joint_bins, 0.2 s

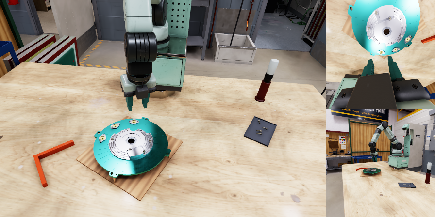R joints 5 35 12 116 -18 44 -8, 383 -24 181, -21 -13 -97, 48 -88 1, 40. Camera 916 107 600, -78 -6 -62, -11 99 3

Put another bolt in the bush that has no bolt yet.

122 115 140 134 120 129 110 109
